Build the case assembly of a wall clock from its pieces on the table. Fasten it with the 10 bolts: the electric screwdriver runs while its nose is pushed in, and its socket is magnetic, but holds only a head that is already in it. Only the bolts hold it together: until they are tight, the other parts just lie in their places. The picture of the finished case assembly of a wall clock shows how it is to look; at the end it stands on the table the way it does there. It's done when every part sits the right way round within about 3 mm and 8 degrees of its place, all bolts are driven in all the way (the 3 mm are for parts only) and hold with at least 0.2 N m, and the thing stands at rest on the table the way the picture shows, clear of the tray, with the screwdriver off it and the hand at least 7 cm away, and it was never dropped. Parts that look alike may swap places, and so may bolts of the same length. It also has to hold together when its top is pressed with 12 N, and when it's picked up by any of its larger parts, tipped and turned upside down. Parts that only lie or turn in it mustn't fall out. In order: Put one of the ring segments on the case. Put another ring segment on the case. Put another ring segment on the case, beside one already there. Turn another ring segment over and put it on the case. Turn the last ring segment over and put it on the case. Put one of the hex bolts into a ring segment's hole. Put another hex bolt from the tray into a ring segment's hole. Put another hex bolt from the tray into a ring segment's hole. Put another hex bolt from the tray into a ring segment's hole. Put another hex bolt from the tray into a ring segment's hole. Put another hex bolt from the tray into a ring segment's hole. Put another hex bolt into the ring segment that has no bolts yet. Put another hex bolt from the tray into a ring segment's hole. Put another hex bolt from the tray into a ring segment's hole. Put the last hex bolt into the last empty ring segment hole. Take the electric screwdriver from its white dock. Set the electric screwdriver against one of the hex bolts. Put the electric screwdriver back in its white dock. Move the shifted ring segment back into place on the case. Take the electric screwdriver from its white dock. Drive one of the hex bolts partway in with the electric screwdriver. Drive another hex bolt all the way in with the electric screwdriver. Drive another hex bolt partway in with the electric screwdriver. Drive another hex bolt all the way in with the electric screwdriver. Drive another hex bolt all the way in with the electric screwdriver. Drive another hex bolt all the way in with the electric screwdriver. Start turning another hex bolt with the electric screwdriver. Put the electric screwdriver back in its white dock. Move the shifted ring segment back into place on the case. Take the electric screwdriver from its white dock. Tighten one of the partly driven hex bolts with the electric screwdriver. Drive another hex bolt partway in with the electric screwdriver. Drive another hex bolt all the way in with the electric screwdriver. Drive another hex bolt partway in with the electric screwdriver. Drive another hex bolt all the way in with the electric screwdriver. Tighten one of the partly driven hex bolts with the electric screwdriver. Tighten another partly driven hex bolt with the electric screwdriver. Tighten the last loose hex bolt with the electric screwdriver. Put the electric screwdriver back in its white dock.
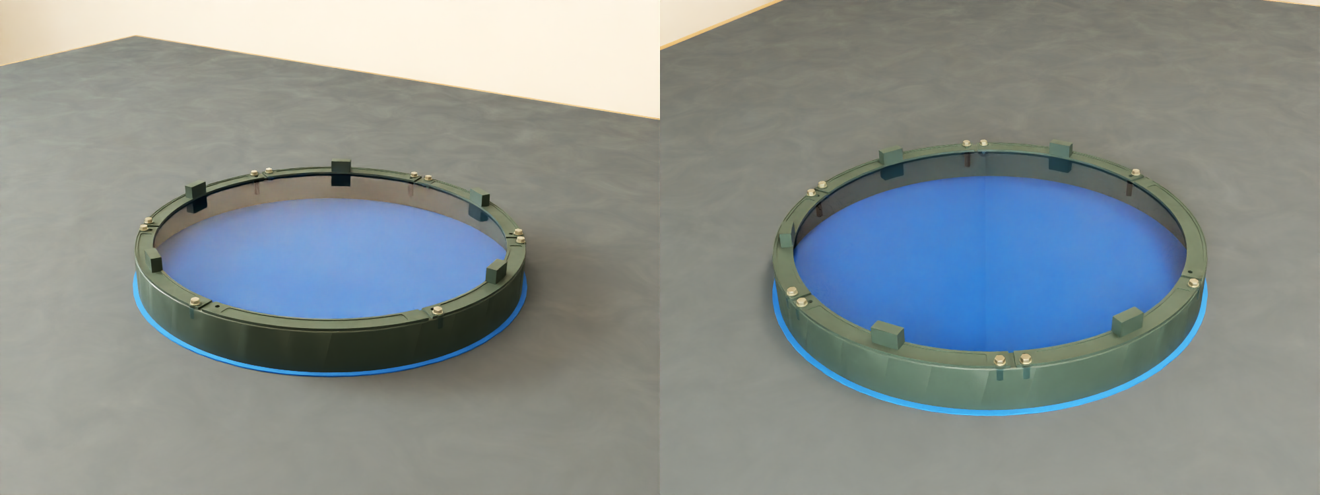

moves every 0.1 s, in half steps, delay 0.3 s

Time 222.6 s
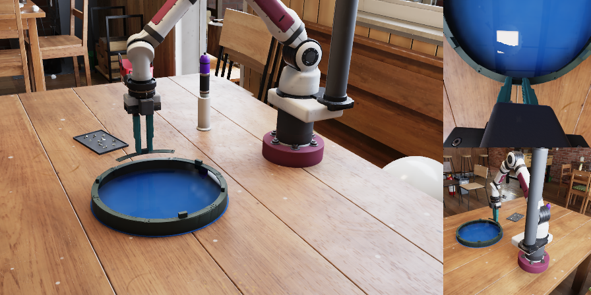C524 R455631533503600502410504456017

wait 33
R499502502
R497504505
R492510514
R487518525500502500500
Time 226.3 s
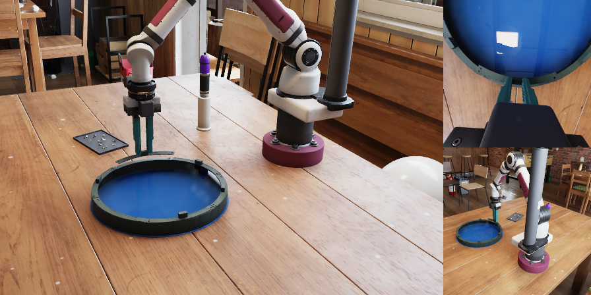C524 R455631532503600502411504455017

R490522522
R496522512
R498518504502500501500
hold
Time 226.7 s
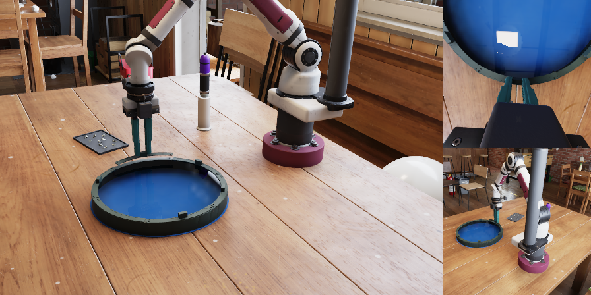C524 R453634535504600501411504455017

R498502499
R498502499
hold
hold
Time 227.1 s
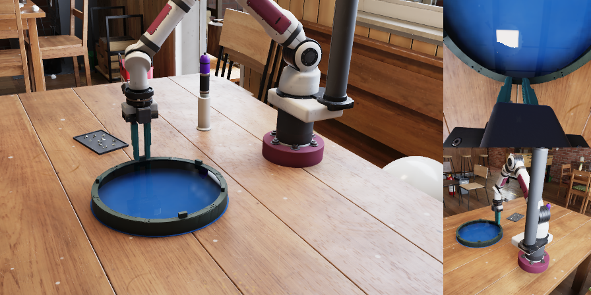C524 R453637537504600502411504456017

hold
hold
hold
hold
hold
hold
hold
hold
hold
hold
hold
hold
hold
hold
hold
hold
hold
hold
R499500502
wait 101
R500502500500500500514
R500502500500500500508
R500500500
hold
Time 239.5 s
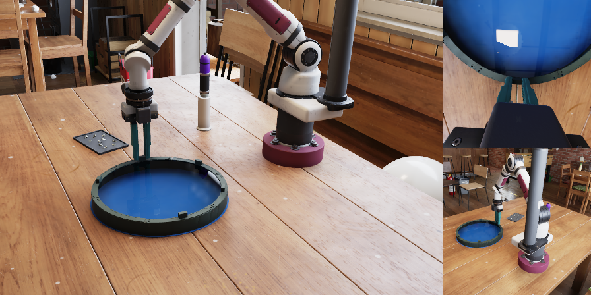C524 R452637537504600502411504456017

hold
hold
hold
R500496500
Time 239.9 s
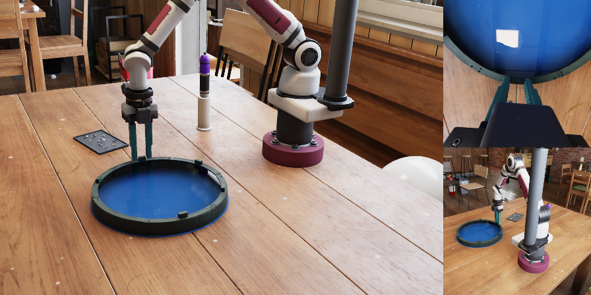C524 R452637537504600502411504456025

R500492500
R498482504500504500500
R492472511500510500500
R476472523500520500500
R460478535500530500500
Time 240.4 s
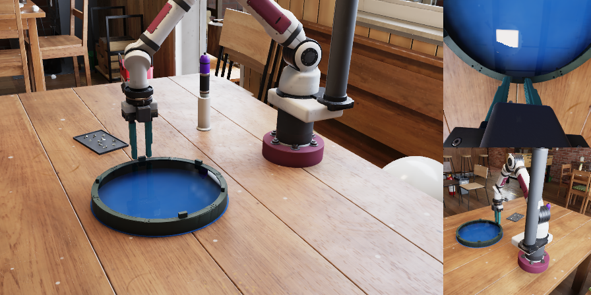C524 R452636537504600502410504456025

R450488546503538499500
R445496552503544499489
R442500553502548501500
R443500551502550501500
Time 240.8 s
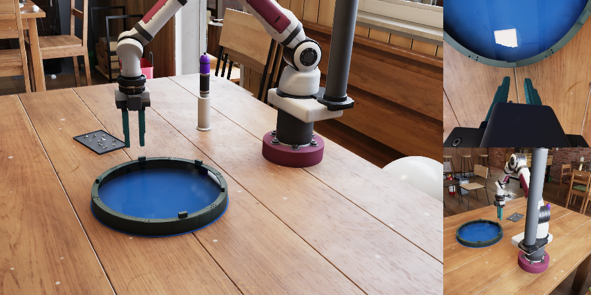C524 R446631543504600501404504472025

R444500549502550501500
R446500550501550503500
R444502554501550503500
R442502553501548503500
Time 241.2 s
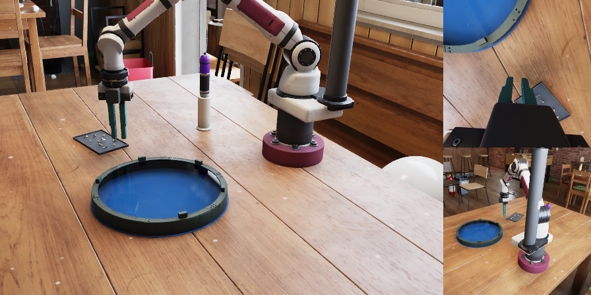C524 R435630554505600500400505508014

R440504552501546503500
R438504551501546503500
R446504546501538503500
R455504537501528503500
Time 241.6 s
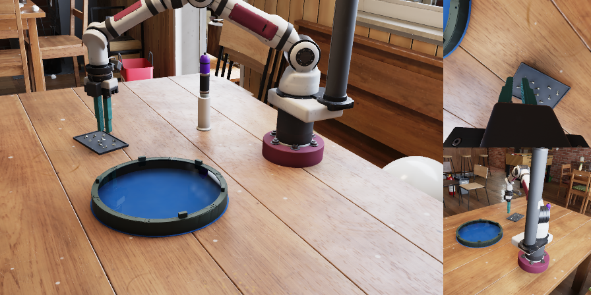C524 R423630565505600499410505543014

R471502525501514503500
R483502514
R490500506
R494500503
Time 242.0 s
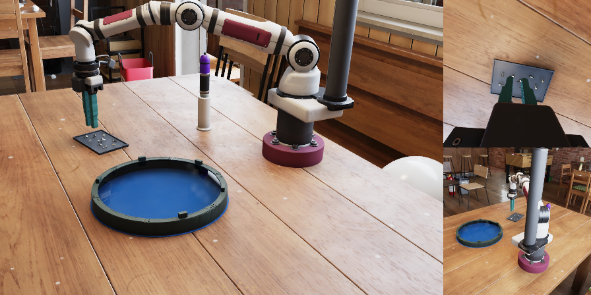C524 R413631574504600498423504564014

R497500501500500500500
hold
hold
hold
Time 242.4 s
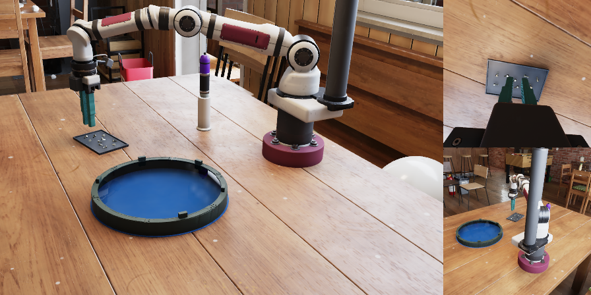C524 R411631575503600498424503564014

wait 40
R499500502
R498502504
R494508511501498503500
R490514519503494504500
R484518530504484505500
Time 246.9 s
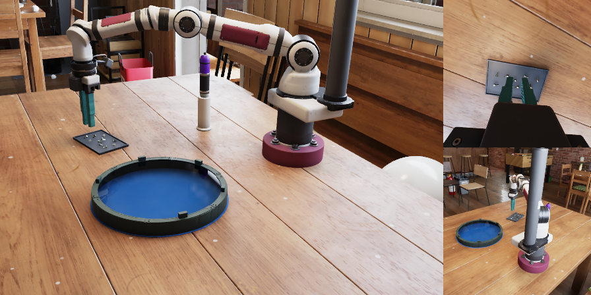C524 R411631575503600498424504565014

R478524540508470507500
R477528542510466507500
R478530536511468506500
R484528525509476505500
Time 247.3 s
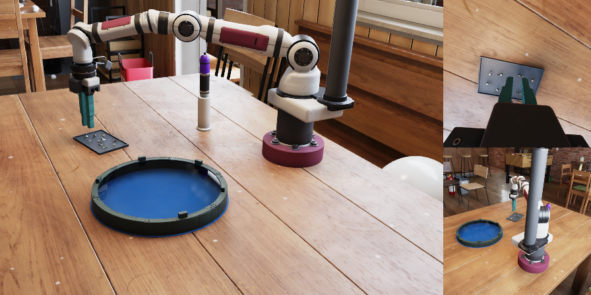C524 R409634579501600500420501560014

R491524513505488503500
R494516506504496502500
R496508503
hold
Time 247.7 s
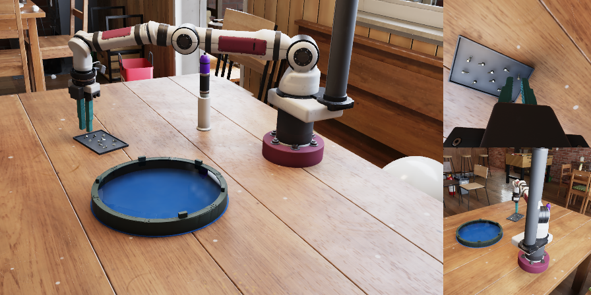C524 R405640587497600506409495540014

hold
hold
hold
hold
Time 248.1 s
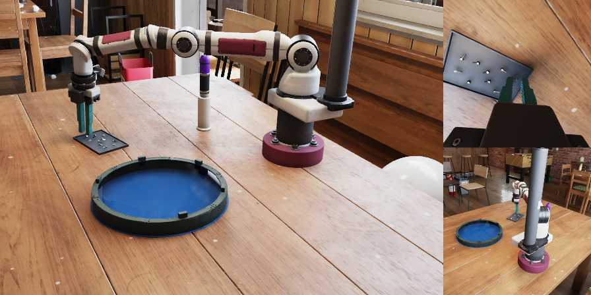C524 R404642588496600508408493539014

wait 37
R500502500500500500496
hold
R502502501497502501500
R501502503495510502506
R499502502492520502500
R499504502489528503500
R501506503486532504500
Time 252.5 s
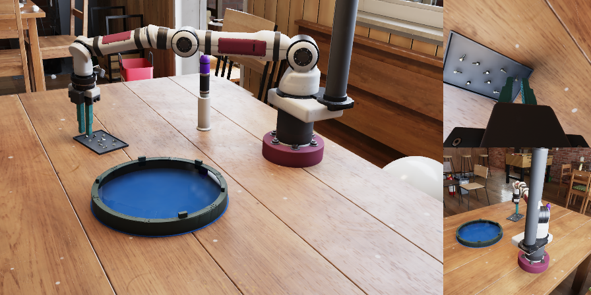C524 R405643588496600507408493539014

R502510501487526502500
R500514500493514501500
R503512504
R506506506
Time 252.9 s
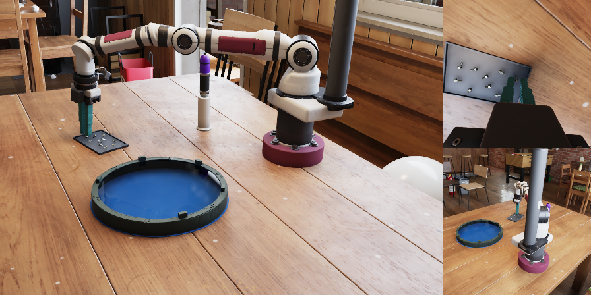C524 R405644588494600500417495556010

R506502506
R504502502500500500490
hold
hold
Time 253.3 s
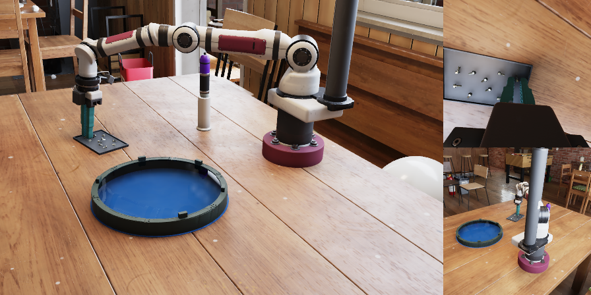C524 R405646589494600497421496561010

hold
hold
hold
hold
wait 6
